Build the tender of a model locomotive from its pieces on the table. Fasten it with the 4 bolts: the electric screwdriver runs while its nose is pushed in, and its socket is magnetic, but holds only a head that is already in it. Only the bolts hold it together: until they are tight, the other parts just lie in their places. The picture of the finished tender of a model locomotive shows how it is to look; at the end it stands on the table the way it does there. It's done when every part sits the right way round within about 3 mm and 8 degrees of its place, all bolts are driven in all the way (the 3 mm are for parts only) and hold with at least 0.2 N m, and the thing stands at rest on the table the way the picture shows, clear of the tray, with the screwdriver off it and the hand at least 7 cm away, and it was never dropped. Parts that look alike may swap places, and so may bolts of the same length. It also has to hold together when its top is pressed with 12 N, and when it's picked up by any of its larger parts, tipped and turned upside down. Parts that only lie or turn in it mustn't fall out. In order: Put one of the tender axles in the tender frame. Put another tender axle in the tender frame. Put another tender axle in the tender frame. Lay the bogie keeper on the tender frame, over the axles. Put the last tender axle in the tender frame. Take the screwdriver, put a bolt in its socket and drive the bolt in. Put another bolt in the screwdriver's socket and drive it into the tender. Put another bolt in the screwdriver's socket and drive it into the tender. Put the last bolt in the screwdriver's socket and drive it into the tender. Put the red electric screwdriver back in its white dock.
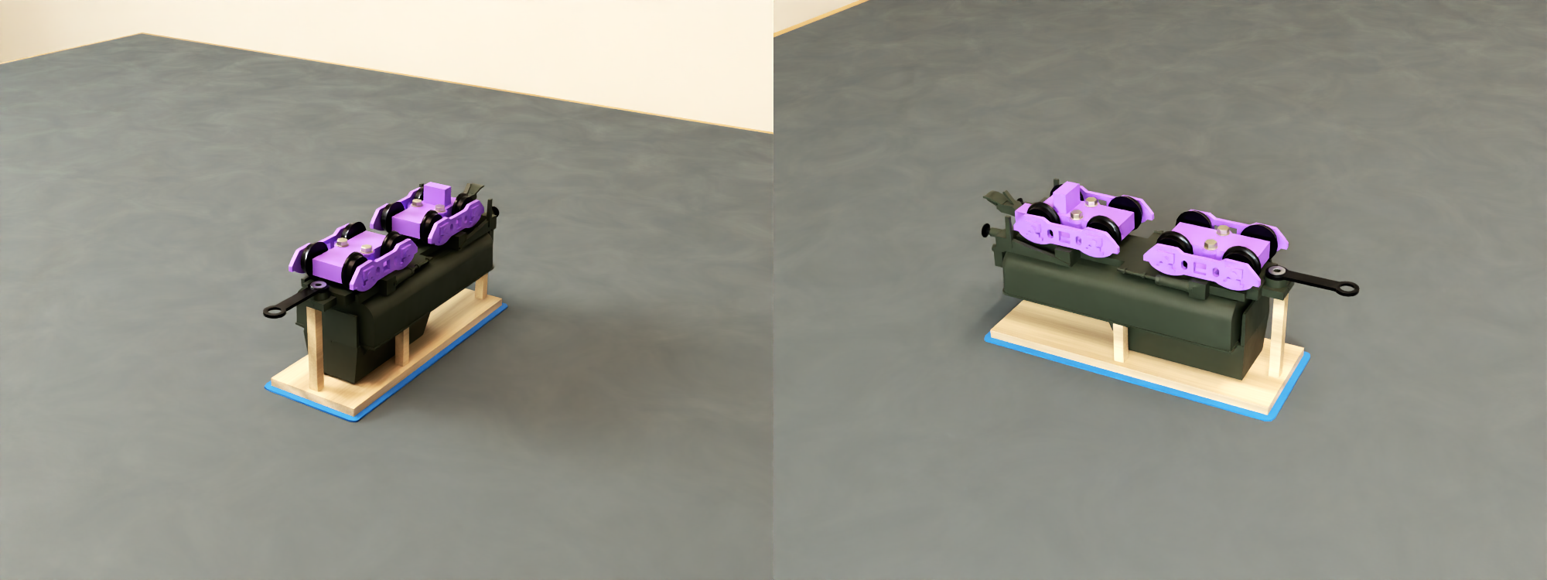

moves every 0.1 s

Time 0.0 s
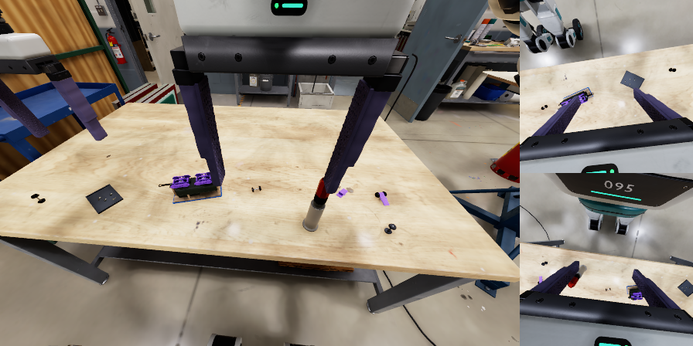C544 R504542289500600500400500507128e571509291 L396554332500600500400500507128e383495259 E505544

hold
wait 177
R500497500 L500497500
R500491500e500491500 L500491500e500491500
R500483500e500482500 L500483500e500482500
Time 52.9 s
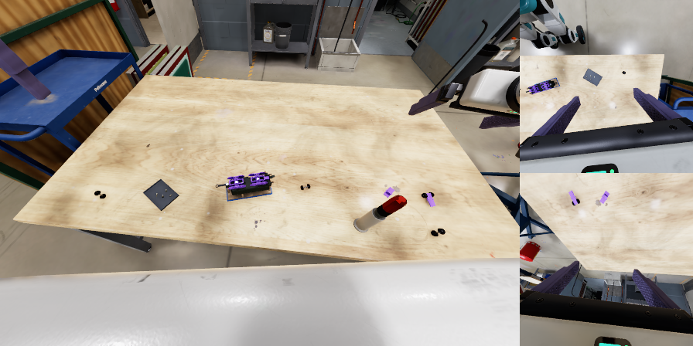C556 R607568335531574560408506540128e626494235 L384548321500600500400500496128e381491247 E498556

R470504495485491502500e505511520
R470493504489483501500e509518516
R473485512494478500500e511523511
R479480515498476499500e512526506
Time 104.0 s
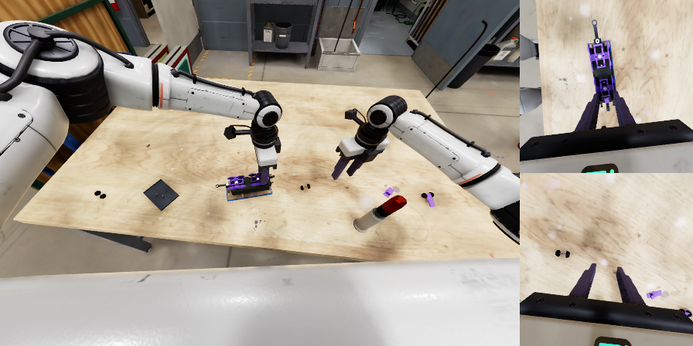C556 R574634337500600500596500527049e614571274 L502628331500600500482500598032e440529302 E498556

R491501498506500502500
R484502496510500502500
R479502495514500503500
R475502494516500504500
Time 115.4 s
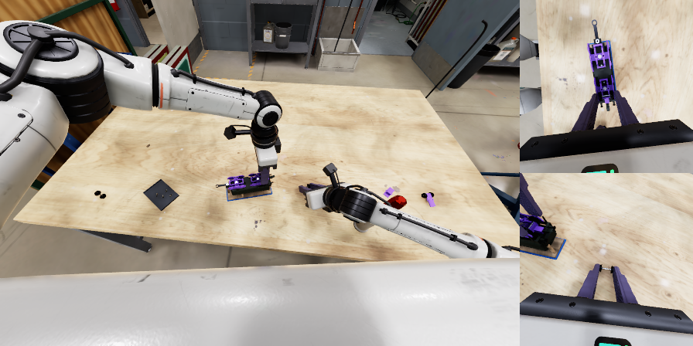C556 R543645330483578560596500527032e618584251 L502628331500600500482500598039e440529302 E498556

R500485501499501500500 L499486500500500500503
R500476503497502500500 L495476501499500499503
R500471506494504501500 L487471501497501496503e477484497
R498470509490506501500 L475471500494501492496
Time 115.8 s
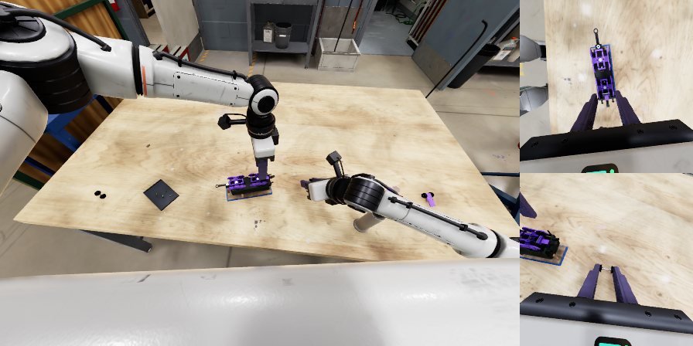C556 R543637331484580558597501525032e618581255 L500621331501600499482501598042e435524301 E498556

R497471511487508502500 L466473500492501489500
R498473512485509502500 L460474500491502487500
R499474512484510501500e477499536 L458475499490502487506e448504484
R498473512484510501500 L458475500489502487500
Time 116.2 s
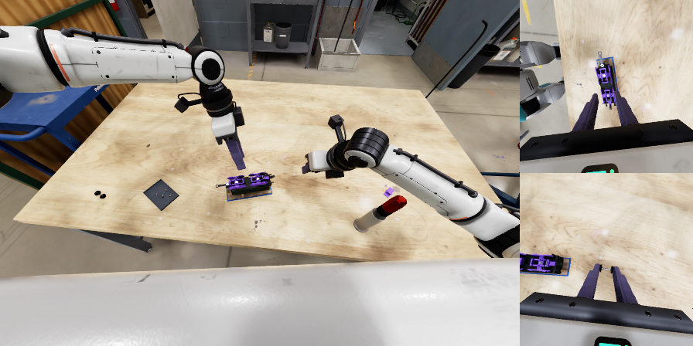C556 R542623337489591540599508510032e611580270 L483607331521597486486517598038e411523295 E498556

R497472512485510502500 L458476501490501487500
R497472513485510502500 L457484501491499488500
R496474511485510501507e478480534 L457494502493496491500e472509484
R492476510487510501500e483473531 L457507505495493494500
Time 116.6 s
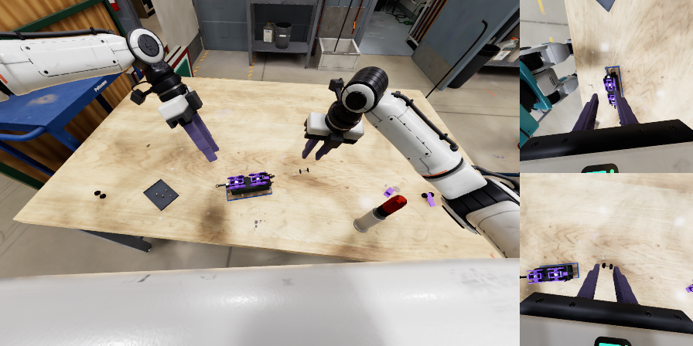C556 R540611342491598520599510493033e600574285 L464600331538589475489531594038e396528288 E498556

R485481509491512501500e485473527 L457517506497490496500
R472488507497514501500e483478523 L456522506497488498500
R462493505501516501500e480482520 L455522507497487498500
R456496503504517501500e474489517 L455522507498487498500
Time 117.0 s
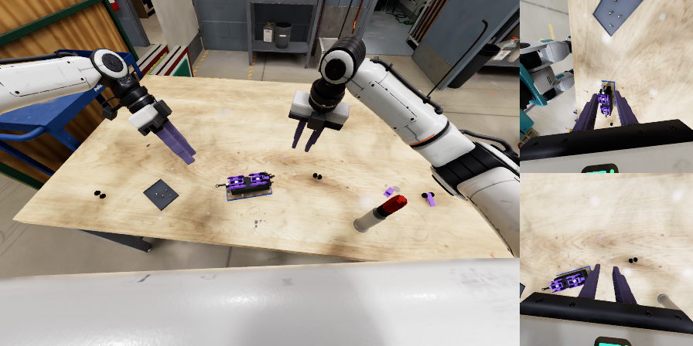C556 R531605344493599513596510475030e592564295 L447607333546586477477536590038e387533280 E498556

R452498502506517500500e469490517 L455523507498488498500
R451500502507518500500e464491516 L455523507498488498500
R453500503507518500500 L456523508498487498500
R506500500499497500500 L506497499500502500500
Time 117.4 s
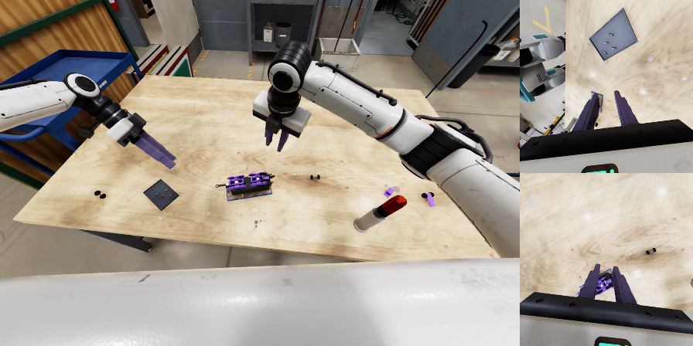C556 R508604345499597524585514449030e576561302 L425618337554583485460541582038e382540276 E498556

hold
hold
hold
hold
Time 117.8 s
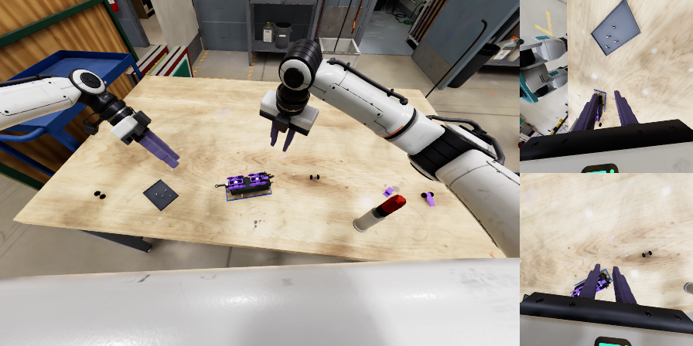C556 R515604345497598521589512456030e582561301 L431615336552584482466540585038e383538277 E498556

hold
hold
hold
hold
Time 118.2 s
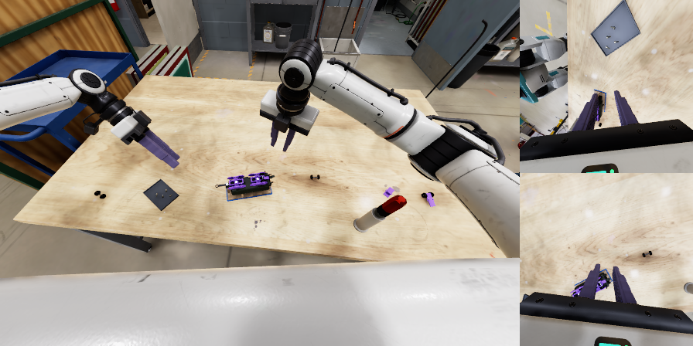C556 R515604345497598521589512456030e582561301 L431615336552584482466540585038e383538277 E498556

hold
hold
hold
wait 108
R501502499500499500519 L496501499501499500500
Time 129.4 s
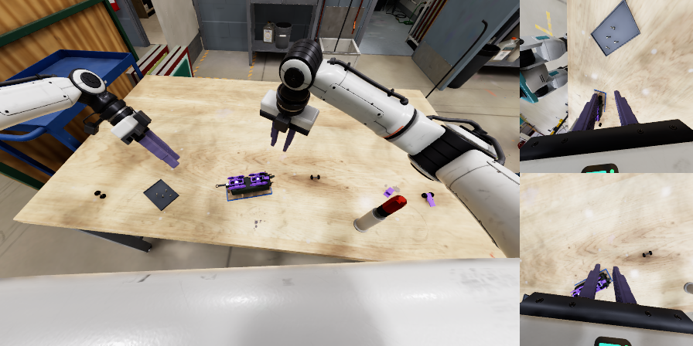C556 R515604345497598521589512456030e582561300 L432615336552584482466540585038e383538277 E498556

R503506498499497499500 L490503498502499500500
R507513497497494499500 L478506495504498500500
R510520496496490498500 L465509492506497500500e481499476
R513526494495488498500e509510493 L455510491507496500500
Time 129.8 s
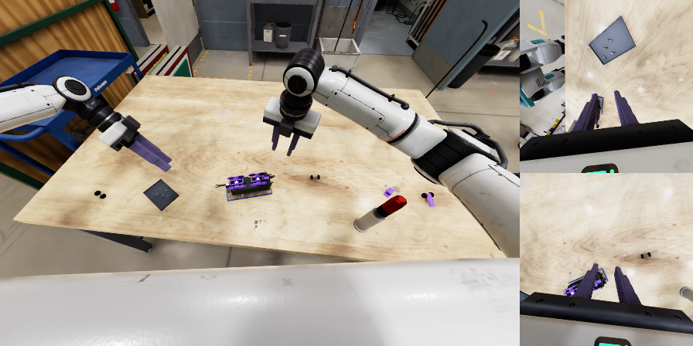C556 R517609344497598518592510462040e584562299 L425617334552584487463536586038e378538270 E498556

R514529493494486498500 L453511489508496500500
R514531493494485498500 L453512489508495500500e481502468
R514530493495485497500 L453509491508495499500
R514529493495486497500 L453509491508496499500
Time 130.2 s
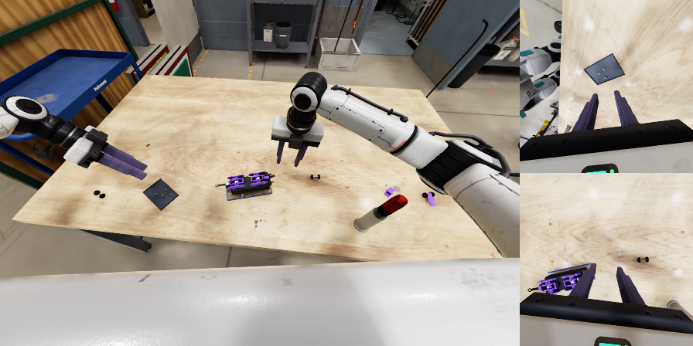C556 R523621341497600509598504482049e588566296 L404621329553585501458526587038e370539257 E498556

R513527493494487498500 L453511490508496500500
R510523495495489498500 L452511490508495500500
R508516496497492499500 L451511490508495500500
R505508497498495499500 L451511490508495500500e496502487
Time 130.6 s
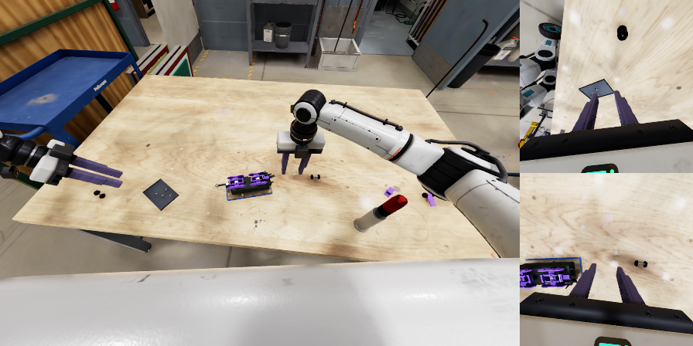C556 R529632338500600500600500502049e590568294 L381626324553583516451514586038e366541247 E498556

R502503499 L453511490509495500500
R500501501500500500500 L455511491509496500500
L455511491508496500500
L462509493506496500500
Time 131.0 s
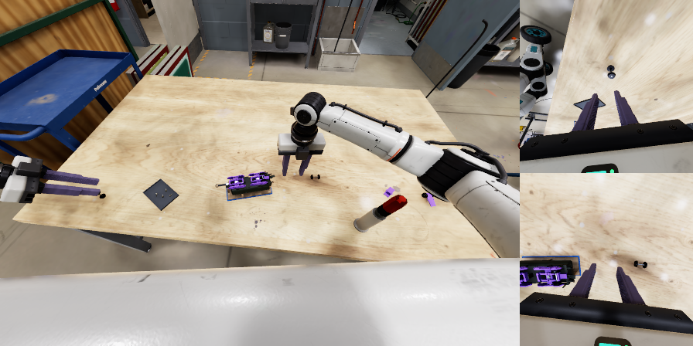C556 R529633338500600500600500503049e589568294 L361631320552580530446503584038e366545245 E498556

L473507495504497501500
L485504498503499501500
hold
hold
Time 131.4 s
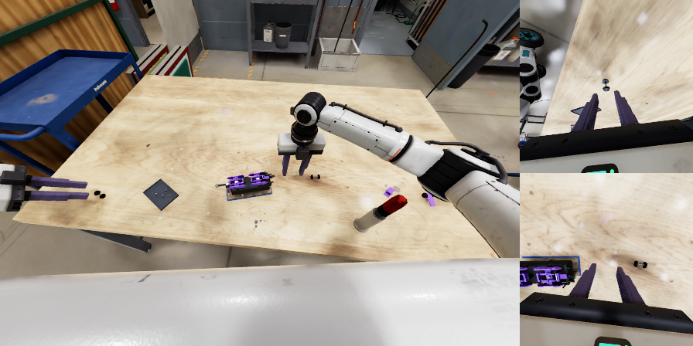C556 R529633338500600500600500503049e589568294 L353633318550579535444499583038e367548247 E498556

hold
hold
hold
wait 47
R505500500502500500500
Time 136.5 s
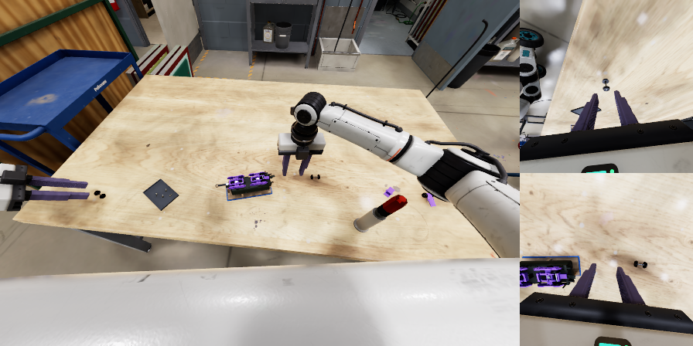C556 R529633338500600500600500503049e589568294 L353633318550579535444499583038e367548246 E498556

R512500501504500500500
R524500502507500500500
R537501503511500500500
R543503504514500501500
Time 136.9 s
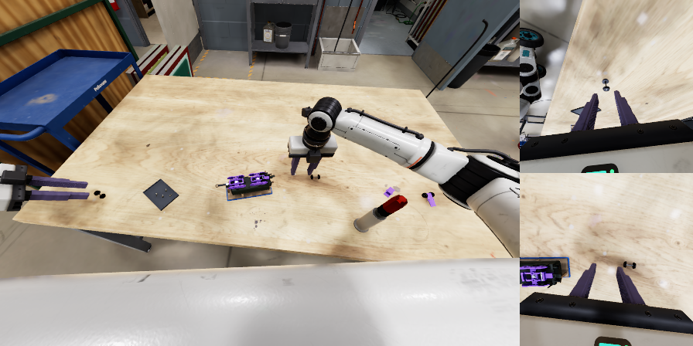C556 R537633339500600508600499503049e600568289 L353633318550579535444499583038e367548246 E498556

R542504505514499501500
R532509504511499500500
R519515503506500500500
R509519502503500500500
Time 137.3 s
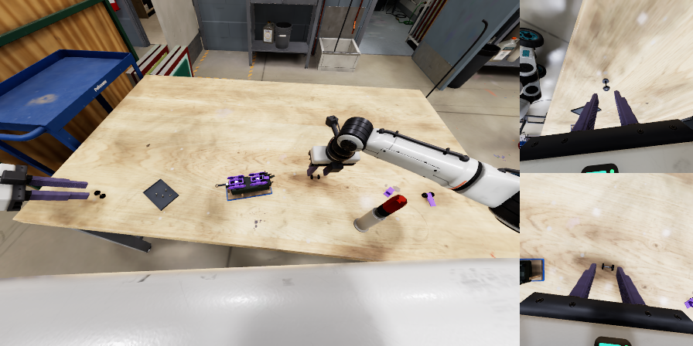C556 R553637341499596527600500504049e613567278 L353633318550579535444499583038e367548246 E498556

R504518502
R500514501
R499509501
R500505500
